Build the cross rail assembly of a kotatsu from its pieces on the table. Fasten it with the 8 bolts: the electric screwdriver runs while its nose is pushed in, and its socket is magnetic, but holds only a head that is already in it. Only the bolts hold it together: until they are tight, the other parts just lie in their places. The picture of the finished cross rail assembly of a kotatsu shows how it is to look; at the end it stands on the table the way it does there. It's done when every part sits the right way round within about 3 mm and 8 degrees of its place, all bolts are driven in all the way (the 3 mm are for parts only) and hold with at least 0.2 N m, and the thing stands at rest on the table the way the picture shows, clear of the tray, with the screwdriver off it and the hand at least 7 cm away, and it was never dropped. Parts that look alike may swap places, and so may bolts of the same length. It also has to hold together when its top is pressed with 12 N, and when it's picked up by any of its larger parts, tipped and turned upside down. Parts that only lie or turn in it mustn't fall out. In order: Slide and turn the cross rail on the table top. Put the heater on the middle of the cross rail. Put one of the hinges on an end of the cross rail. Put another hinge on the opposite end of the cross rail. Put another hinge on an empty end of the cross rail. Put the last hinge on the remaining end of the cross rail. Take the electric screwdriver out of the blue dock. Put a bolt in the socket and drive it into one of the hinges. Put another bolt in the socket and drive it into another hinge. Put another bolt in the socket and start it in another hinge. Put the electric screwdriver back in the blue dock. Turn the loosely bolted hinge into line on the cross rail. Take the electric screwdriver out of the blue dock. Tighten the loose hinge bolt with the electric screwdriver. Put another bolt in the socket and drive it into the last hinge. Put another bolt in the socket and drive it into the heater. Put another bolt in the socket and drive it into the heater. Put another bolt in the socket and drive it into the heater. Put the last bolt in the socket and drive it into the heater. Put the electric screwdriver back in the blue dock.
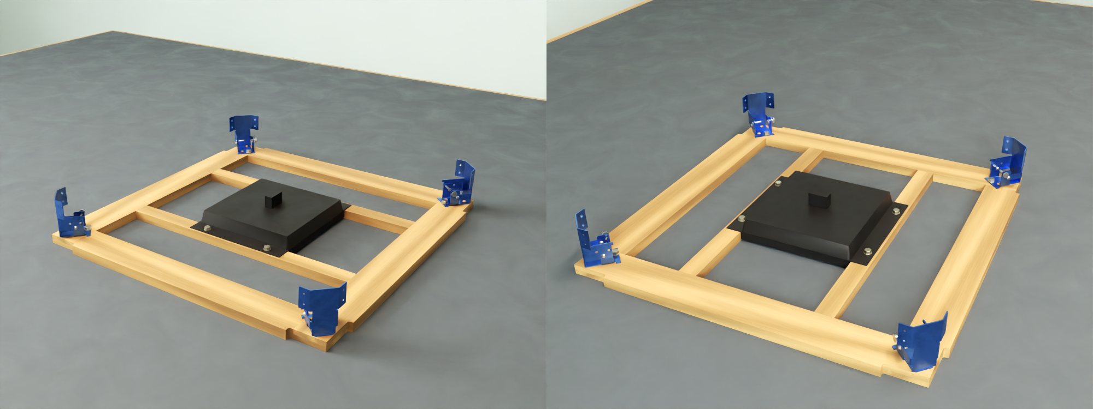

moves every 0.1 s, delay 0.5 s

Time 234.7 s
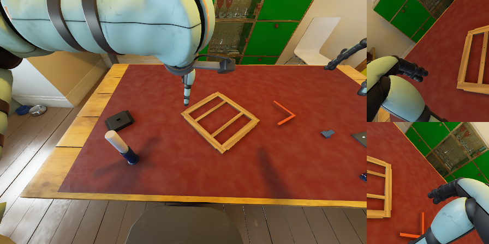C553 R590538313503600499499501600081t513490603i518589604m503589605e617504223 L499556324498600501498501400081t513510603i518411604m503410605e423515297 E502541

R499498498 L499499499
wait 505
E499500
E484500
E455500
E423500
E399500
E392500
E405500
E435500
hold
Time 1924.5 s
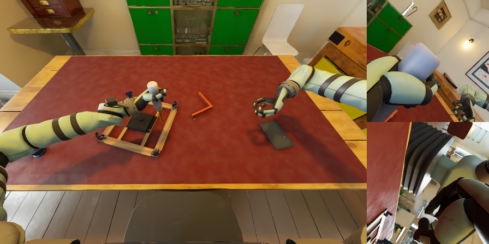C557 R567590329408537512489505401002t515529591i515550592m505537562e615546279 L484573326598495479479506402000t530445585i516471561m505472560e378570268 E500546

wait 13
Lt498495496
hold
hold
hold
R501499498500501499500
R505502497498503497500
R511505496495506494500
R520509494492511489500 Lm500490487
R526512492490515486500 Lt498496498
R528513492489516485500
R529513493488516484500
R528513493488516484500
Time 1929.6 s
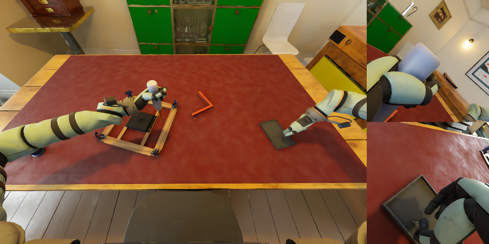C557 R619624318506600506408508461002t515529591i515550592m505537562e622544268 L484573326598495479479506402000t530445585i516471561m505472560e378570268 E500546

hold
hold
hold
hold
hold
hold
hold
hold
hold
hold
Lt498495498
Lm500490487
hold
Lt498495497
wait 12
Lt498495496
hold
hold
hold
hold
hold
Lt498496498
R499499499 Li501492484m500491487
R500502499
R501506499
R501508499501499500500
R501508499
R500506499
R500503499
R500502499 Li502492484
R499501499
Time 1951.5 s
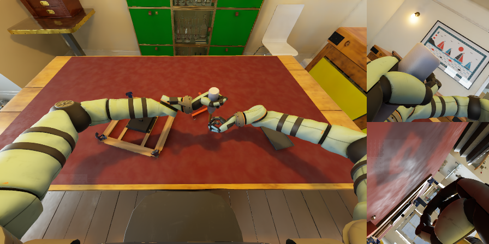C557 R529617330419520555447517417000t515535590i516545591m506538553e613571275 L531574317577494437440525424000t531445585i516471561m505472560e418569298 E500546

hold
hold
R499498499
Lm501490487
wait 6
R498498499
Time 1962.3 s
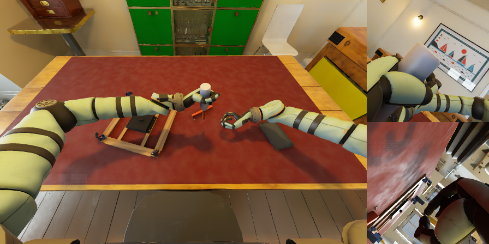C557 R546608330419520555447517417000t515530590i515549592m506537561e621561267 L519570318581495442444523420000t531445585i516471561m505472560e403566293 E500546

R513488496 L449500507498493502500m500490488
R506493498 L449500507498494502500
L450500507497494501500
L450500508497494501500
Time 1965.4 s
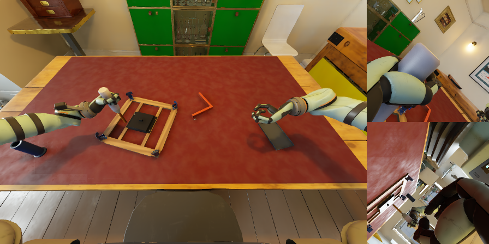C557 R567591326419520555447517417001t514529590i515550592m506537562e628548258 L437585331598496479479507402000t531445586i517471560m504472560e369552259 E500546

hold
hold
hold
Lt498496498
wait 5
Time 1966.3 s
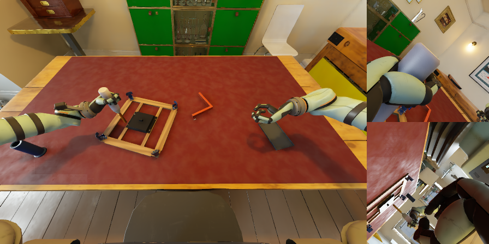C557 R567591326419520555447517417001t514529590i515550592m506537562e628548258 L437585331598496479479507402000t530445586i517471560m505472560e369552259 E500546

hold
Lm500491488
hold
hold
hold
hold
Lm499491488
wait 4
L500501499t499496497
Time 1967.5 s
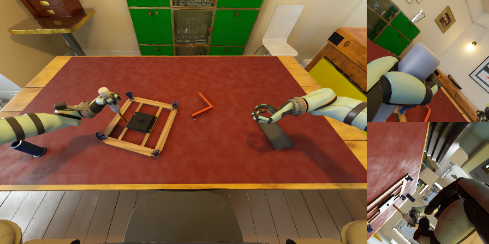C557 R567591326419520555447517417001t514529590i515550592m506537562e628548258 L437585331598496479479507402000t530445586i517471560m505472560e369552259 E500546

L500505500m500491488
L501506499
L502506498i501491485
L502504498m501490488
L501502499
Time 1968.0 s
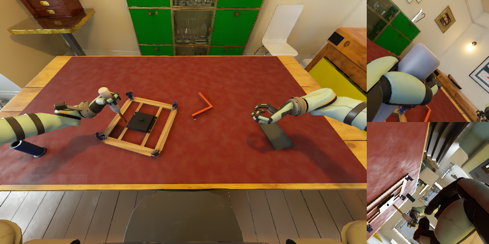C557 R567591326419520555447517417001t514529590i515550592m506537562e628548258 L437585331598496479479507402000t530445586i516471560m504472560e369552259 E500546

hold
L500500499t498496498
hold
hold
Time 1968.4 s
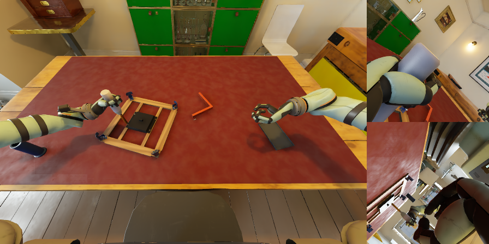C557 R567591326419520555447517417001t514529590i515550592m506537562e628548258 L437588331598496479479507402000t531445585i516471560m504472560e370554260 E500546

hold
hold
hold
hold
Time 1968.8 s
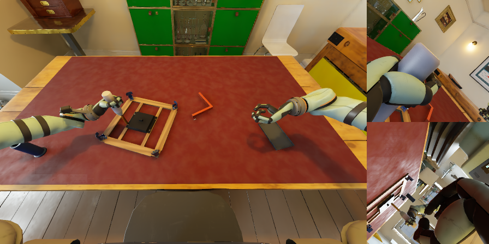C557 R567591326419520555447517417001t514529590i515550592m506537562e628548258 L437589332598496479479506402000t530445585i516471560m505472560e370555260 E500546

hold
Li502492485
hold
hold
hold
hold
hold
Lm500491487
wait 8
Lm499490488
hold
hold
hold
L500500499
L500501499m500490488
L500502499
L500503499m501490488
hold
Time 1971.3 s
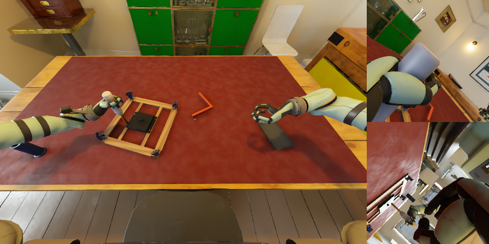C557 R567591326419520555447517417001t514529590i515550592m506537562e628548258 L437589332598496479479506402000t530445585i516471560m504472560e370555260 E500546

hold
hold
L498501499
hold
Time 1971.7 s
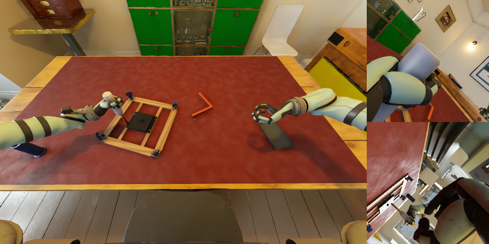C557 R567591326419520555447517417001t514529590i515550592m506537562e627548258 L437590332598496479479507402000t530445585i516471560m504472560e370555261 E500546

L499501500
hold
L498501500
hold
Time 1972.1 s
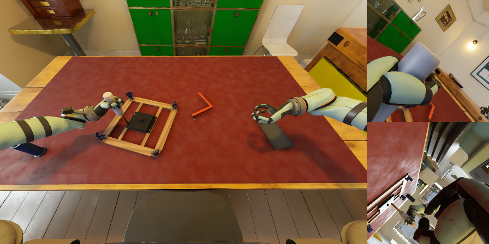C557 R567591326419520555447517417001t514529590i515550592m506537562e627548258 L437591332598497479479507402000t530445585i516471560m505472560e370555261 E500546

L498502499
Lm499491487
L499501499
hold
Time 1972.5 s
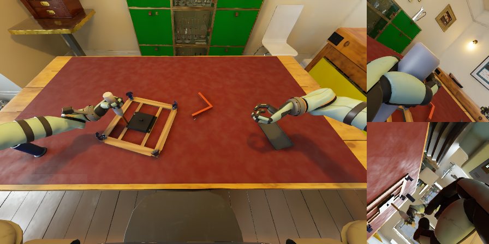C557 R567591326419520555447517417001t514529590i515550592m506537562e627548258 L437591332598497479479507402000t531445585i517471560m505472560e370556261 E500546

L499502499
hold
hold
hold
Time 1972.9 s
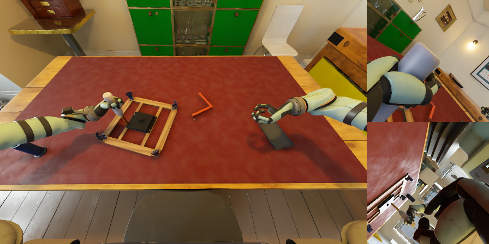C557 R567591326419520555447517417001t514529590i515550592m506537562e627548258 L437591332598497479479506402000t531445585i517471560m505472560e370556261 E500546

hold
Le499513495
Lt497495498
hold
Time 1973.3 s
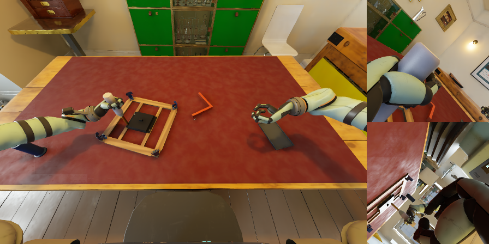C557 R567591326419520555447517417001t514529590i515550592m506537562e627548258 L437591332598497479479507402000t531445585i517471560m504472560e370556261 E500546

hold
L499502500
hold
L499502499
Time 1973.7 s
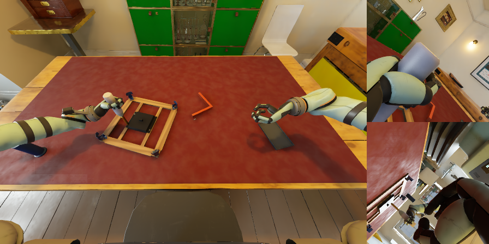C557 R567591326419520555447517417001t514529590i515550592m506537562e627548258 L437591332598497479479506402000t531445585i517471560m504472560e369558259 E500546

hold
L499502499t498495496m500491487
hold
L499502499
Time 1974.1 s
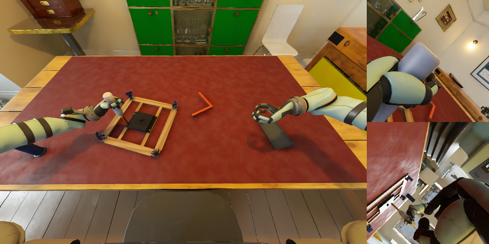C557 R567591326419520555447517417001t514529590i515550592m506537562e627548258 L437591332598497479479506402000t530445586i516471560m504472560e370558259 E500546

L499503499
hold
hold
hold
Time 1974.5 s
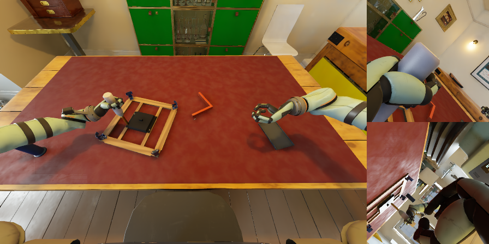C557 R567591326419520555447517417001t514529590i515550592m506537562e627548258 L437591332598497479479507402000t530445586i516471560m504472560e370558259 E500546

Lt498496498
hold
hold
Le501510498
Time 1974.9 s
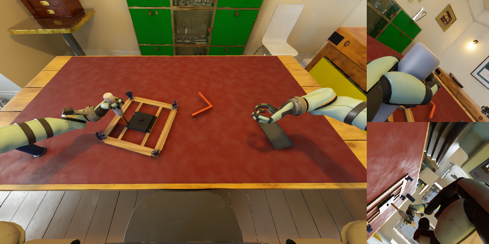C557 R567591326419520555447517417001t514529590i515550592m506537562e627548258 L437592332598497479479507402000t530445585i516471560m505472560e370559259 E500546

hold
hold
hold
L499502500
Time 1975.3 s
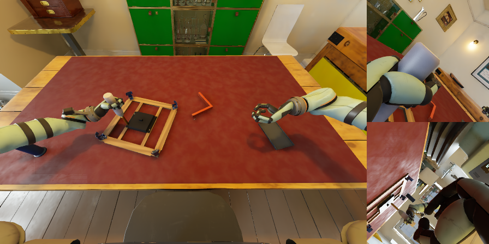C557 R567591326419520555447517417001t514529590i515550592m506537562e627548258 L437592332598497479479507402000t530445585i517471561m505472560e370559259 E500546

Lt499496498
hold
L498502499
hold
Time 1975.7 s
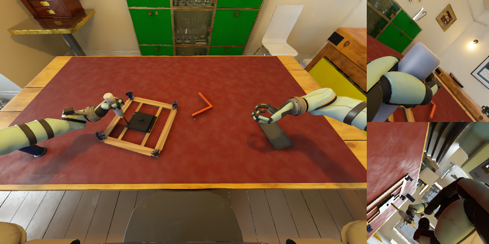C557 R567591326419520555447517417001t514529590i515550592m506537562e627548258 L437592332598497479479507402000t530445585i517471561m505472560e370560258 E500546

hold
hold
hold
hold
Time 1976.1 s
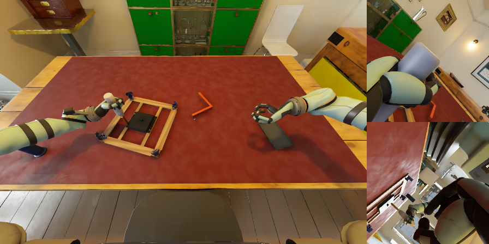C557 R567591326419520555447517417001t514529590i515550592m506537562e627548258 L437592332598497479479507402000t531445585i517471561m505472560e369560259 E500546

hold
hold
Li501492485
hold
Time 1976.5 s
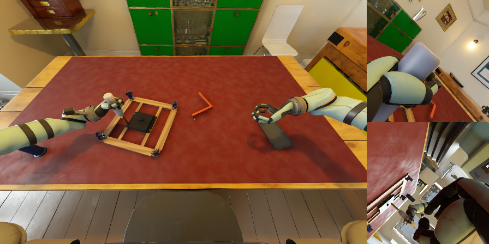C557 R567591326419520555447517417001t514529590i515550592m506537562e627548258 L437592332598497479479507402000t531445586i517471561m505472560e369560259 E500546

hold
Le501508499
hold
Lt498496498
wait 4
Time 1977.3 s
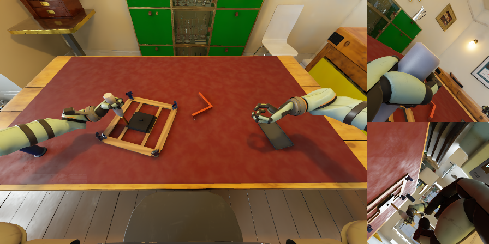C557 R567591326419520555447517417001t514529590i515550592m506537562e627548258 L437592332598497479479507402000t530445585i516471561m505472560e369561258 E500546

hold
hold
hold
hold
Lt497496497
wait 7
L499499499
L500496499t498497499
L500493499
L499490499
L499484499
L500480498501500500500
L501474498
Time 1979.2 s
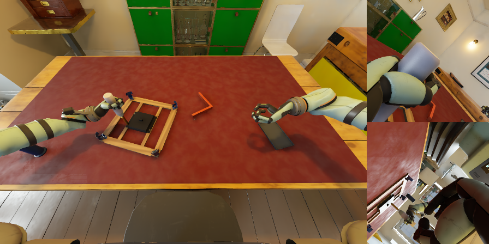C557 R567591326419520555447517417001t514529590i515550592m506537562e627548258 L437591332598497479479506402000t530445585i516471561m505472560e369561257 E500546

L501468498
L500472499
L500481499
L500490499m501491488
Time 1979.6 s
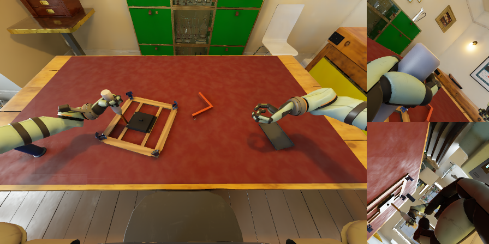C557 R567591326419520555447517417001t514529590i515550592m506537562e628548257 L437585331598496479479507402000t530445586i516471561m504472560e369557256 E500546

hold
hold
L500498499
Lt499496497
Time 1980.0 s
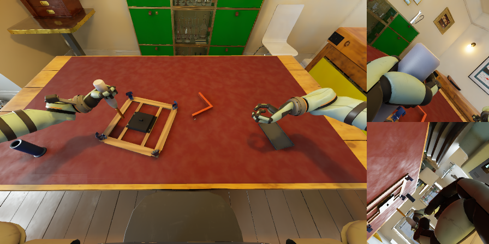C557 R567591326419520555447517417001t514529590i515550592m506537562e628548258 L437575331598496479479507402000t530445586i516471561m504472560e367551254 E500546

hold
hold
hold
Li502492484
hold
hold
Lm500490488
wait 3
Lt498496498i502492485
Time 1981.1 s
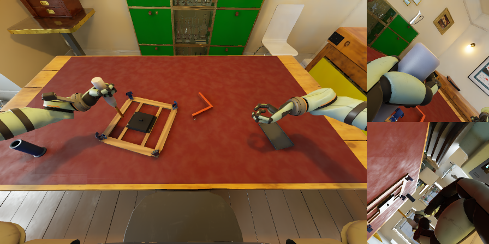C557 R567591326419520555447517417001t514529590i515550592m506537562e628548258 L437574331598496479479507402000t531445586i517471560m505472560e367551254 E500546

hold
Lm499491488
hold
hold
hold
hold
hold
Lt498495498
Lm501491488
hold
Lt498495497
hold
hold
Li501492485
hold
hold
hold
hold
hold
hold
Lm500491487
hold
Li502492485
hold
hold
Lt498495496
Lm499490488
hold
hold
hold
Lt498496498
Lm500490488
hold
hold
Lm501491488
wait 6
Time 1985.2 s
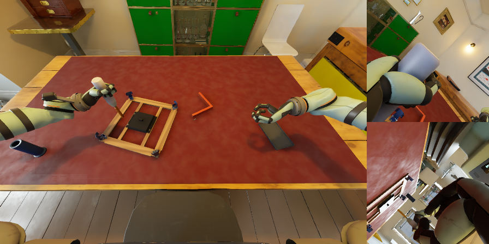C557 R567591326419520555447517417001t514529590i515550592m506537562e628548258 L437574331598496479479507402000t530445585i516471560m505472560e367551254 E500546

hold
hold
hold
hold
hold
hold
hold
hold
hold
hold
hold
Lm500491488
hold
hold
hold
Lt499496498
hold
hold
Lm499491488
hold
hold
hold
hold
hold
Lm500491488
Lt498496498
hold
Lm501491488
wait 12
Lm500491487
hold
hold
hold
Lt497495497
Li501492485m499490488
hold
hold
hold
hold
Lm501491488
hold
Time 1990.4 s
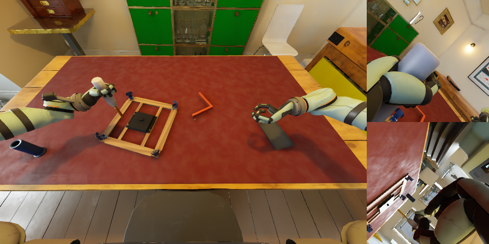C557 R567591326419520555447517417001t514529590i515550592m506537562e628548258 L437574331598496479479507402000t530445586i516471560m504472560e367551254 E500546

hold
hold
hold
Li502492485
hold
Lt499496497
hold
hold
Lt498496498
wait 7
L500495498
L501490499
L506486500500500501500
L516485501499500502500
L528488504498500503500
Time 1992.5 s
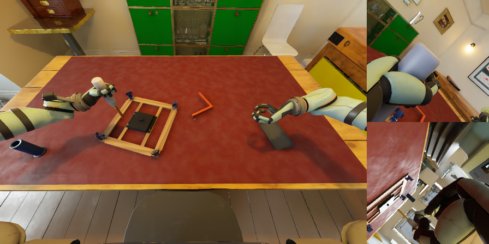C557 R567591326419520555447517417001t514529590i515550592m506537562e628548258 L437574331598496479479507402000t530445585i516471560m505472560e367551254 E500546

L542496508497500504500
L550502509497500505500
L551504509497499505500
L550504508496499505500
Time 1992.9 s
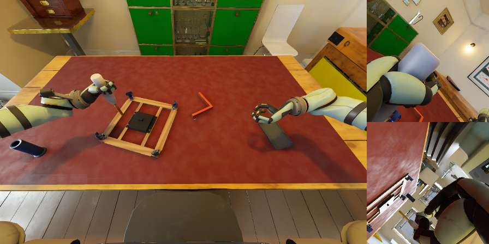C557 R567591326419520555447517417001t514529590i515550592m506537562e628548258 L441570332598496479479506402000t530445585i516471560m505472560e367549255 E500546

L550503508496499505500m499491488
L551503509497499505500
L551504509497499506500
L551503509496499506500
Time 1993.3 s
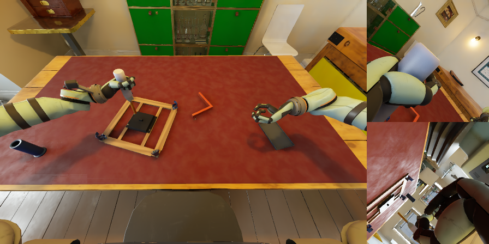C557 R567591326419520555447517417001t514529590i515550592m506537562e628548257 L461570337598501479479500402000t530445585i516471560m505472560e372553265 E500546

L551503509496499505500
L551503508497499505500
L551504508497500506500m501491488
L550504508496499506500
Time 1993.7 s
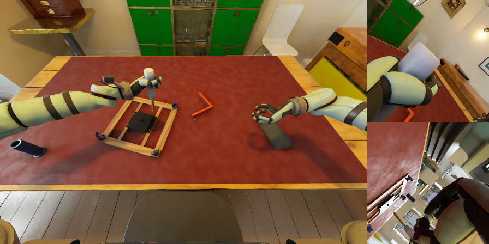C557 R567591326419520555447517417001t514529590i515550592m506537562e628548257 L483573342597506478479493403000t530445585i516471560m504472560e382556279 E500546

L549504508496499505500
L547505507497499505500
L544509506497499505500
L536514505498499504500
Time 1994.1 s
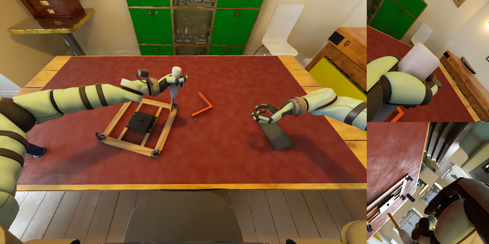C557 R567591326419520555447517417001t514529590i515550592m506537562e627548257 L509576347597511477479484403000t530445585i516471560m504472560e398556292 E500546

L523520503499499503500t499496497
L510522501
L502518500
L499512500500499501500
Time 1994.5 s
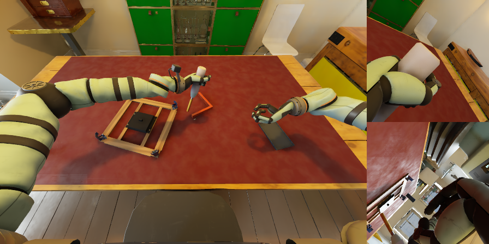C557 R567591325419520555447517417001t514529590i515550592m506537562e627548257 L527580350596515477480478404000t530445585i516471560m505472560e417555301 E500546

hold
L499500498
hold
hold
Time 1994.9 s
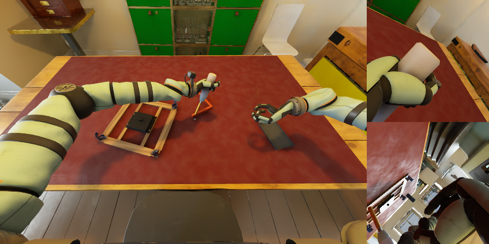C557 R567591325419520555447517417001t514529590i515550592m506537562e627548257 L534589352596517477481477405000t531445585i516471560m505472560e425561302 E500546

Lt498496498
hold
hold
Li502492486
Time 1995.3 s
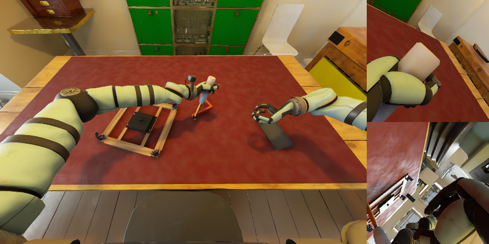C557 R567591325419520555447517417001t514529590i515550592m506537562e627548257 L534591352596517477482476405000t530445585i516471560m505472560e426562302 E500546

hold
hold
hold
Lm499491488
hold
hold
hold
hold
Lm500491488
hold
hold
Lm501491488
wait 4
L499499499
L499501499
L498503499500500500500t498495498
L498504499
L498504498500499500500
L499504498500499499500
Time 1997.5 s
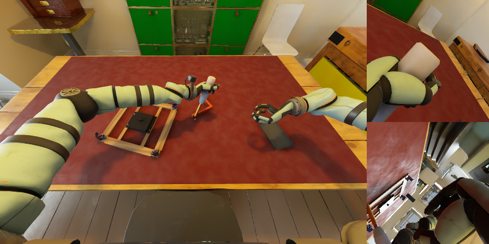C557 R567591325419520555447517417001t514529590i515550592m506537562e627548257 L534591352596517477482476405000t530445585i517471560m505472560e426562302 E500546

L499503499
Lm500491488
hold
L499498498
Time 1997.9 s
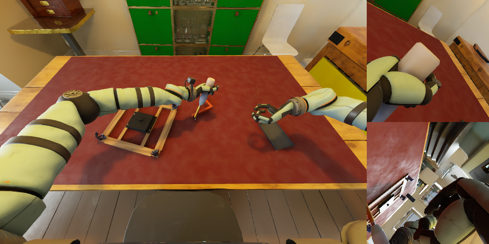C557 R567591325419520555447517417001t514529590i515550592m506537562e627548257 L533593352596516478482476405000t530445586i517471560m505472560e426565301 E500546

hold
Lm499491488
hold
hold
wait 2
